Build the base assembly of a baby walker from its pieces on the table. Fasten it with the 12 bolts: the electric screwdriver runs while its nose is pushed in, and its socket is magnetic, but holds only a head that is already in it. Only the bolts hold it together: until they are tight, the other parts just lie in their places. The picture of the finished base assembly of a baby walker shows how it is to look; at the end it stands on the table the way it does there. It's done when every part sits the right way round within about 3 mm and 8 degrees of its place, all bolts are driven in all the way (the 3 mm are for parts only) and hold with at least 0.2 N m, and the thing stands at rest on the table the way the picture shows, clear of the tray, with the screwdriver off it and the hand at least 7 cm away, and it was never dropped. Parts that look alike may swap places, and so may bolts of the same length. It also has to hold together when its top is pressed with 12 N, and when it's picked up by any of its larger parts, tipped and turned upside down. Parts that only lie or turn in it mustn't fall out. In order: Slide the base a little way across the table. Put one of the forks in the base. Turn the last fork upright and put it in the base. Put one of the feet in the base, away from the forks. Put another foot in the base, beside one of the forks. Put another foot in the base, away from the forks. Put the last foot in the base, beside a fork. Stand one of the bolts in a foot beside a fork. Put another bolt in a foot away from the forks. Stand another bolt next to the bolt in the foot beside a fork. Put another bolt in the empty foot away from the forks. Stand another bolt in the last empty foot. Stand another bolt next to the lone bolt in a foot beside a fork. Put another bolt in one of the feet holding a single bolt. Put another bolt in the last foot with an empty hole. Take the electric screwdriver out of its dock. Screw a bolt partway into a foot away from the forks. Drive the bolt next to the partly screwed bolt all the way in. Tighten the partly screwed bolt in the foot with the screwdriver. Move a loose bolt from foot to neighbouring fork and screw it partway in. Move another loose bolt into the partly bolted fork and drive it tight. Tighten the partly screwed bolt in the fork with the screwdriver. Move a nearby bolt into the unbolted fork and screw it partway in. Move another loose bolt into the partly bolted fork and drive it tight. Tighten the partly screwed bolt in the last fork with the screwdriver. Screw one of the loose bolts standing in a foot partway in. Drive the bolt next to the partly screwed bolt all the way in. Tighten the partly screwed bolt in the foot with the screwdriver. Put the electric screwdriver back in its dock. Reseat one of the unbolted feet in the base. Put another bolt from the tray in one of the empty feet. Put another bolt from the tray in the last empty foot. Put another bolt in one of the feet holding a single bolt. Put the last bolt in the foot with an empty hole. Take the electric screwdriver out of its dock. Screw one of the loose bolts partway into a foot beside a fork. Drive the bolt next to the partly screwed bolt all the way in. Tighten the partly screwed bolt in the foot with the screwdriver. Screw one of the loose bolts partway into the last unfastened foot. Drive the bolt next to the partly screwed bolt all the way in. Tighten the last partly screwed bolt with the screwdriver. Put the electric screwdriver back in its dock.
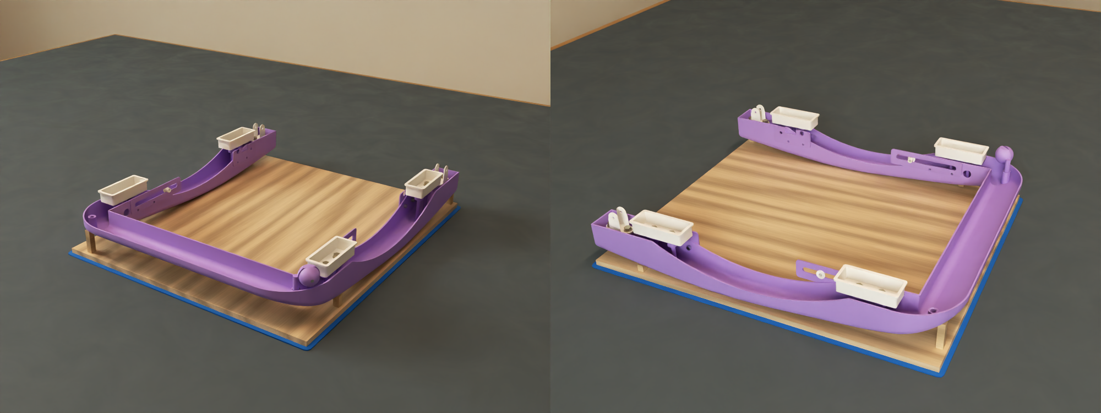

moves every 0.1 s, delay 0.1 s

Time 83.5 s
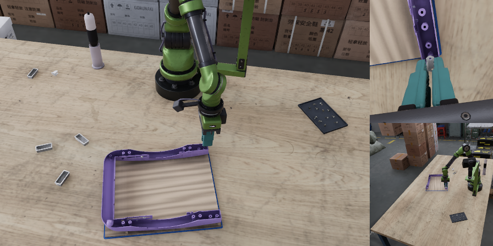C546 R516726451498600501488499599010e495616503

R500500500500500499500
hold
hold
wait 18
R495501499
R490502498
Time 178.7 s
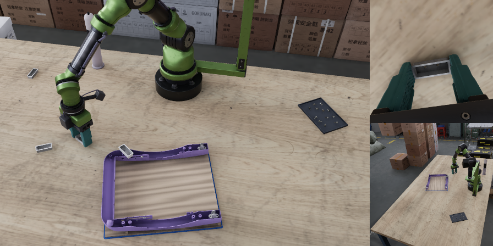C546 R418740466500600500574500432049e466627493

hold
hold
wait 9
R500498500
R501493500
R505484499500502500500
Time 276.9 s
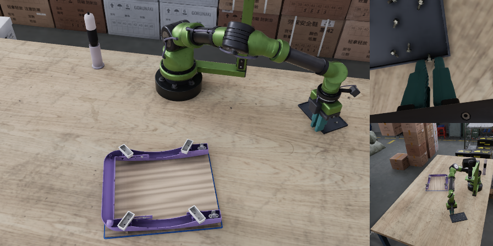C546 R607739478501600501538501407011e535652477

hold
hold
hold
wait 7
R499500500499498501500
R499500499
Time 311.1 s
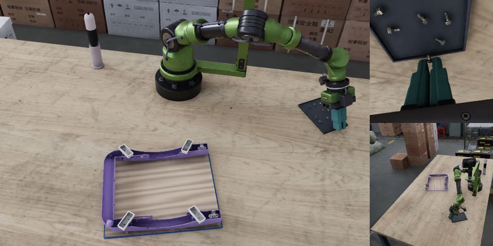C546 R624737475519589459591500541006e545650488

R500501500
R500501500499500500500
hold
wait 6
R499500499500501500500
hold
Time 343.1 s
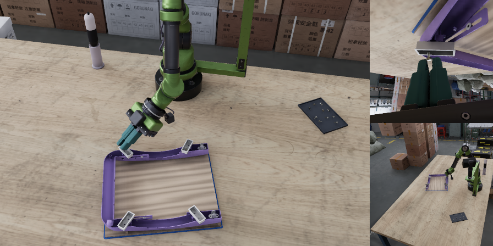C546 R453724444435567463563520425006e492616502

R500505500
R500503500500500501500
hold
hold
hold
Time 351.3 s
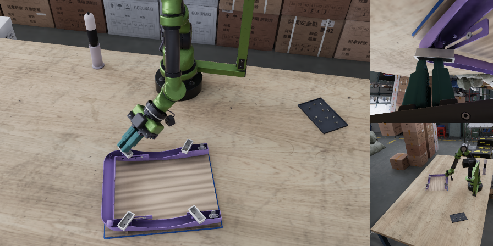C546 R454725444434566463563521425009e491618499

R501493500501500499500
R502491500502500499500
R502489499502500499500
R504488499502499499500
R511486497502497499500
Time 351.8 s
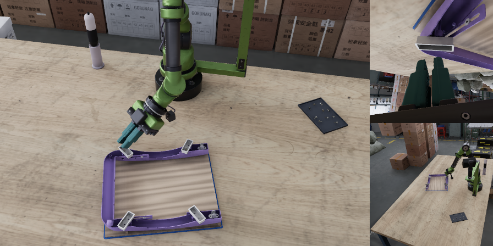C546 R454721444435567464563522426009e492615504

R520484494503495498500
R530486491503494497500
R538490489503492496500
R541495490504491496500
R543498490504491496500
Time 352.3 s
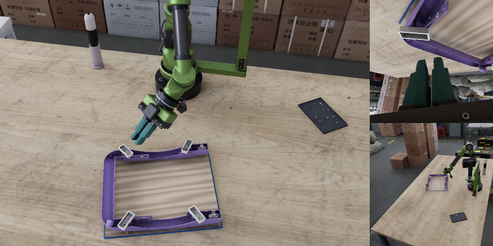C546 R467714440442572462571522434009e494613512

R544499491504491495500
R545500493504491495500
R544501494505491496500
R542501495505491496500
R537500497504492497500
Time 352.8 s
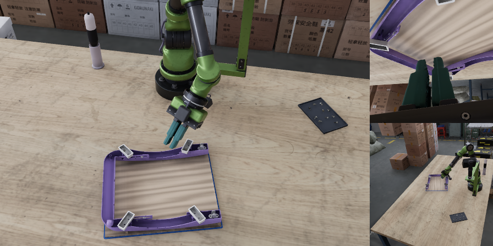C546 R491713436455579459583521448009e497613511

R529500498503494498500
R520500499502496498500
R512500499501497498500
R506500500
R502500500
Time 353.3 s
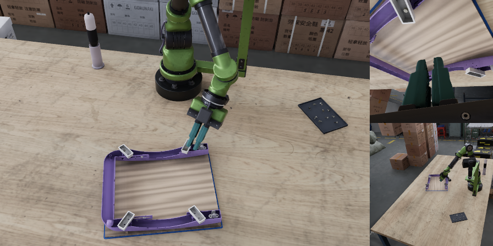C546 R505713434463583459589520459009e499614509

hold
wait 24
R501500500500500500504
R504500501500499500500
R510500503500496500500
R518500506500493499500
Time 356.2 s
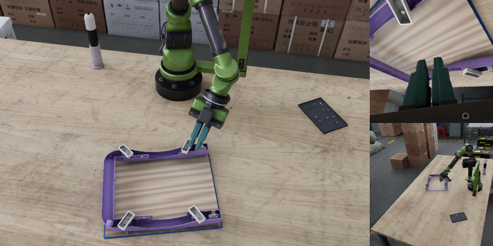C546 R506713434463583459589519459009e499614509

R528500510501490498500
R537500513501487498500
R543499515500484498500
R545499517501483498500
R545500518501483498500
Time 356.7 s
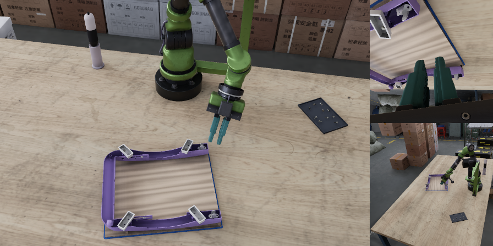C546 R523713440475584453596517479013e501613513

R545500518501483498500
R544500518502483498500
R545500518502483497500
R544500519502483497500
R544500520502483498500
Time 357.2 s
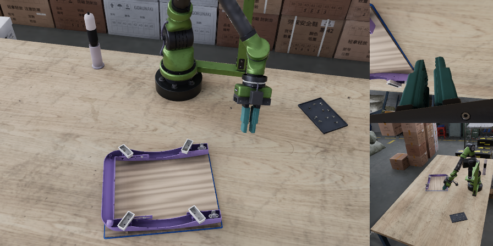C546 R547713450494586450599513511013e504613514

R544500520502483498500
R544500521502483498500
R544500521502483498500e507505488
R544500521502483498500
R543501521502483498500
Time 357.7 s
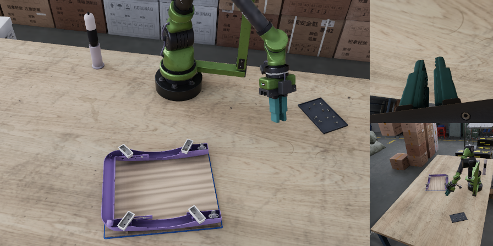C546 R571713461513588454590509542013e508614511

R543501522502483498500
R543502522502483499500
R543505523502483499500
R542510524502483499500
R542517524503483499500
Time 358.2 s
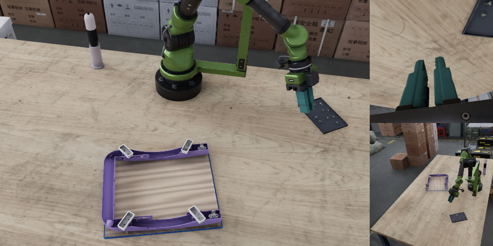C546 R595714473528589464573505569013e515619503

R541523524503483499500
R539528524502484499500
R534530522502486499500
R527529517502488499500
R519524511501492499500
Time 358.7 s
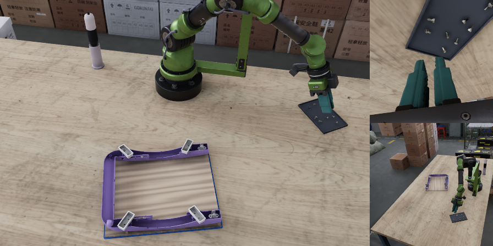C546 R616727486537590478549501587013e531631494

R510518506500496500500
R504512503500498500500
R501507501
hold
hold
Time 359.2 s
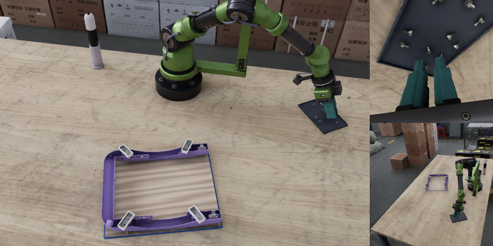C546 R622736489540590482541500591013e537637492

R500500500
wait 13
R500502500500499499500
R500505501500498499500
R500506501500498499500
R500506501
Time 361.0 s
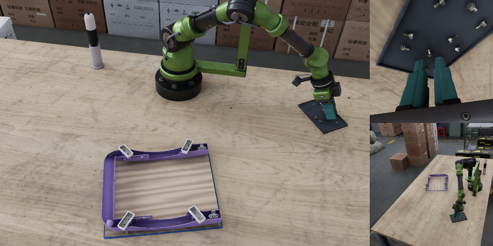C546 R622737489541590483540500592013e538638492

R500504500
R500502500500500500497
hold
hold
R500500500500500500497
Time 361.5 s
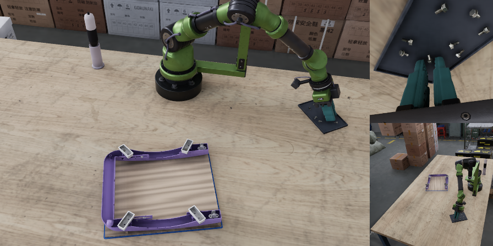C546 R622739489541590483539499592010e538638492

hold
hold
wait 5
Re504493513
hold
hold
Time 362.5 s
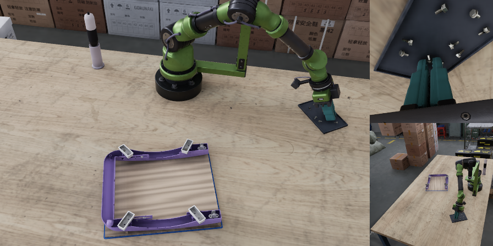C546 R622739489541590483539499592006e539637494

hold
hold
hold
R500498500
R500495500
R500492499500502500500e495499496
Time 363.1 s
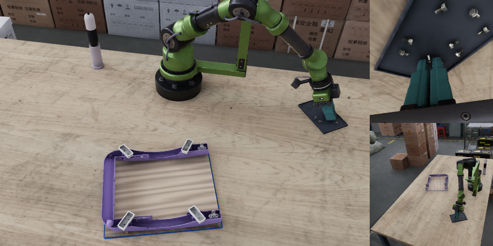C546 R622738489541590483539499592006e539637495

R500491498500504500500
R501493495501508500500e498501497
R503497492501512501500e502504497
R503500490500515501500e505508496
R503500490500516501500
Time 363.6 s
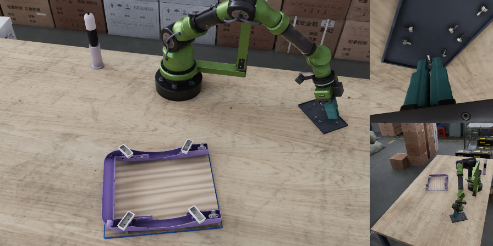C546 R623735487538590478552499585006e538637494

R502500488501518501500e507510496
R503500489501518501500e507512494
R503500489501518501500e508513495
R504500489501518501500e509513496
R503500489501517501500e508513496
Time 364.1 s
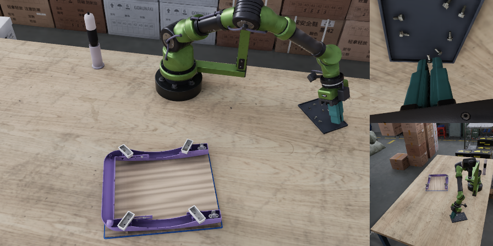C546 R624735481527591469577499563006e542642491

R502500490501517501500e508514496
R502501491500514501500
R502502493500511500500e506511497
R501503496500508500500
R500504497e502508496
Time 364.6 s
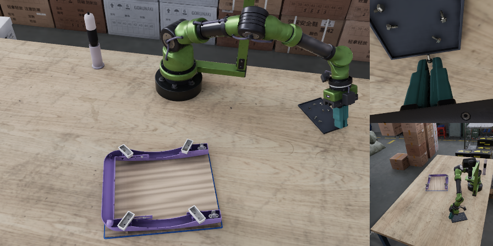C546 R625736476516592464591500541006e546649490

R501503499500501500500
hold
hold
R500500500
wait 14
R500500500498500499500
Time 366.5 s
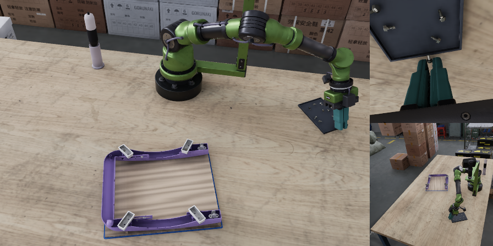C546 R625737475516592464592500539006e546651489

R500501500496500498500
R501502501495500498500
R501502500495499498500
R500502500
hold
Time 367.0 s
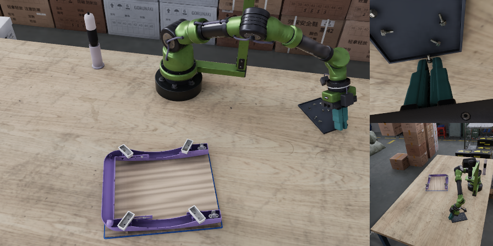C546 R626738475519588457592500540006e547650490

hold
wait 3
Re503493511
R500500500500500500505
hold
hold
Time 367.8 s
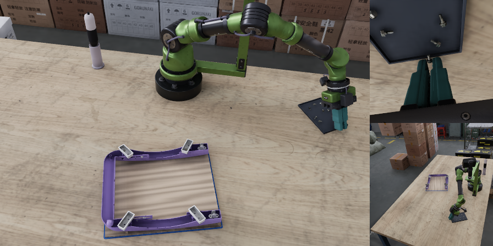C546 R626738476519588457592500540006e548648493

hold
R500500500501500501500
R500501500504501502500
R500501500508501503500
R500501499512500505500
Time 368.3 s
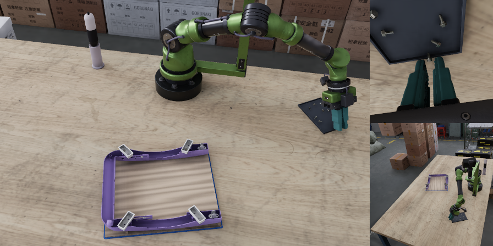C546 R626738476517590459592500539011e548649492

R500502500515500507500
R500502500517500508500
R500502500517500507500
R500502499517501507500
R500501500515501506500
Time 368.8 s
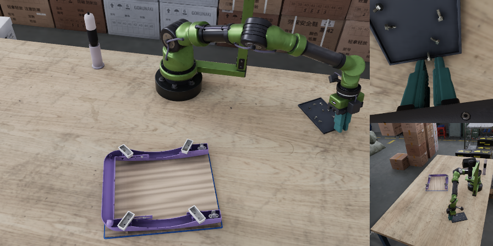C546 R626739476506599486592500539011e549657487

R500501501510500504500
R500501500506499503500
hold
hold
R500500500
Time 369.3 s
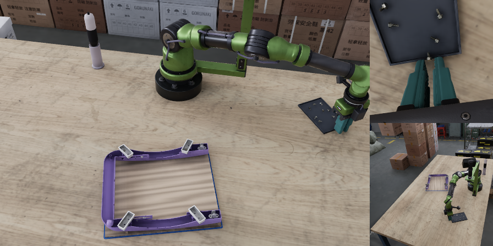C546 R626739476499600503592500539011e552664487

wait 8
R500500499
hold
hold
hold
hold
R500500500500501500497
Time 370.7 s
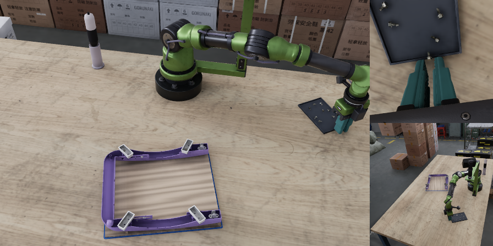C546 R626739475499600503592500539011e552664487

hold
R500500500500500500507
hold
R500500500500500500497
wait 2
R500500500500500500497
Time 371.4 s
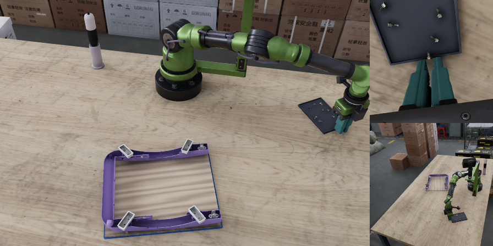C546 R626739475499600503592500538008e552664487

hold
hold
hold
hold
R500500500500500500507
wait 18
Re501497503
hold
Re503494506
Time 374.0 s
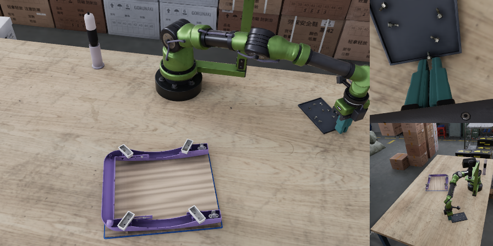C546 R626739475499600503592500538005e552664487

hold
R500499500
R500497500
R499492500
R497487500500499499500
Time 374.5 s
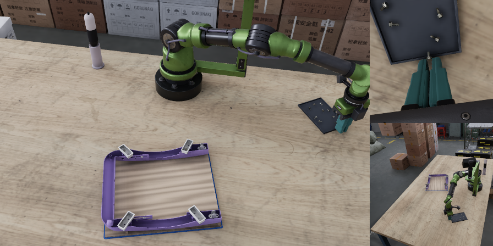C546 R626738475499600503592500538005e553662489

R492482498499498499500
R486477497498498498500
R479474495497498497500
R473473494497497497500
R468473494497496496500
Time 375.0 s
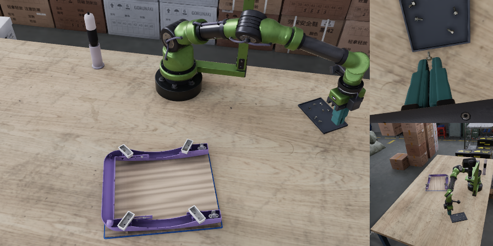C546 R618727474503600499591498542005e544650487

R465473493497495496500
R464476492498495497500
R464481492499495497500
R463487492499495497500
R463493491500495498500
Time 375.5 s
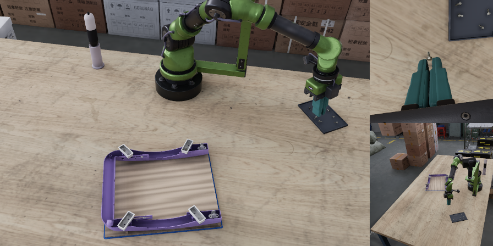C546 R599714470511599495586493550005e523632487

R464497491502495499500
R464499492503494499500
R464500492503494499500
R464500492503495499500
R464500492503495499500
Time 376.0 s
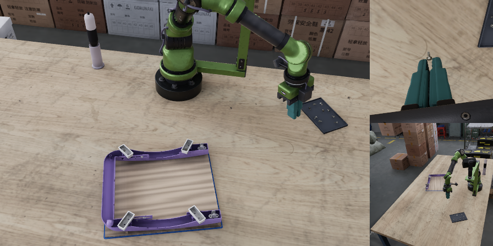C546 R579713465514599500581488558005e506625489

R463500492503495499500
R463500492502495498500
R464499493500495497500
R464500493499495496500
R464500492498495495500
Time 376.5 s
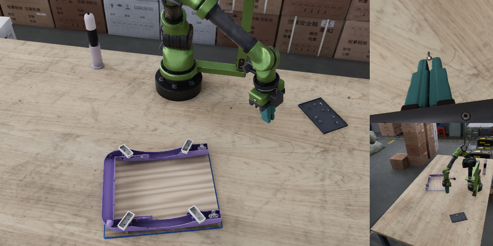C546 R559713461519598504574483565005e490621493

R464500492496495493500e468497516
R464500492495495492500
R463500492493495490500
R463501492492494489500
R463501491492494487500
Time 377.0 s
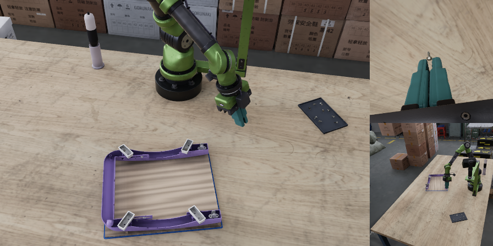C546 R539713457534594497564479574005e472619503

R465500491492495487500
R475500493493497490500
R486500496495498495500
R490500498497498497500
R490500498498498496500
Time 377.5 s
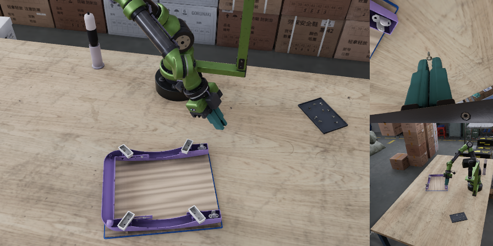C546 R526713454550586489554479581005e451627510

R491501499499498496500
R492503503500497497500e506493507
R491503502500498497500e532473512
R486501494496499495500e541469512
R479501490494498492500e526482508
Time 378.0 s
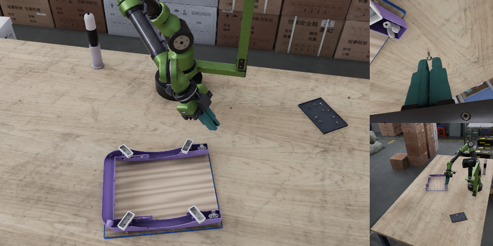C546 R521714454557582489550476584005e452625514

R473502491493496490500e504497502
R473507493494495491500e488508496
R475512494495495492500e482513491
R481515496497496495500e485513489
R486515497498497497500e490510489
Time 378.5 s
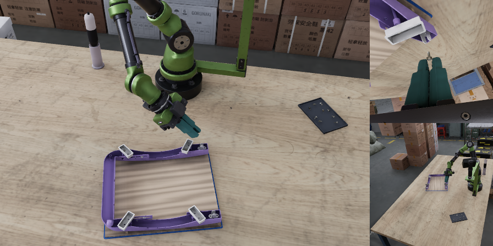C546 R507717450570570485540478589005e453624514

R492513499
R497510499e498504492
R499506500
R500503500e504498496
hold
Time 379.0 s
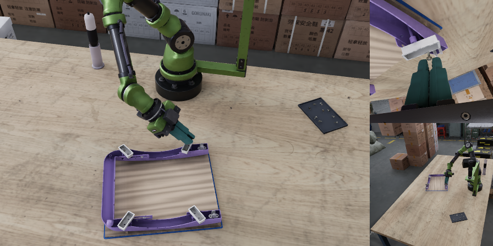C546 R504723449571569486538479590005e450627510

R500500500
hold
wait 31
R500502500
R500504501
R500506501
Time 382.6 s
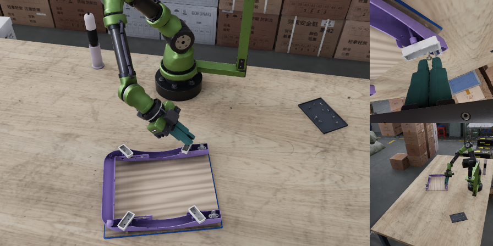C546 R504723449571569486538479590005e451627509

R500506501
R500504500
R500502500500501501500
hold
R500500500500500500500
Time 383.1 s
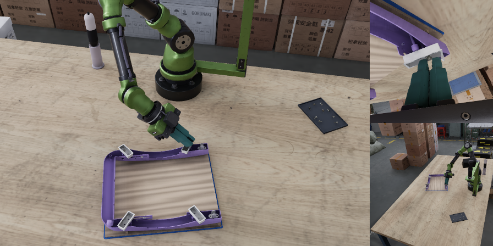C546 R504725449571569486539479590005e450628508

hold
hold
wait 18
R500501500
R500502500
R500502500
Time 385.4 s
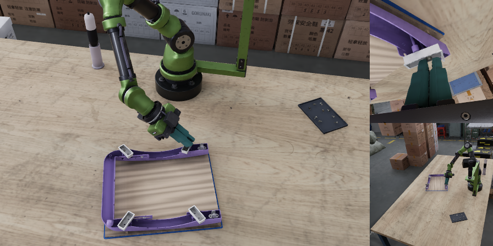C546 R504726449571569486539479590005e450628508

R500502500
hold
hold
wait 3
Re495503502
hold
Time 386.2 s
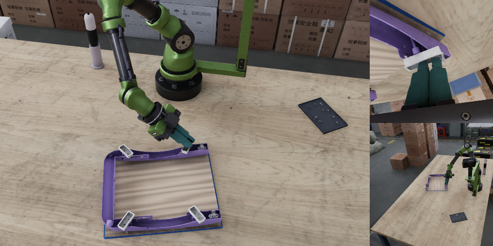C546 R504726449571569486539479590005e449629508

hold
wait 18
R500499500499500499500
hold
hold
hold
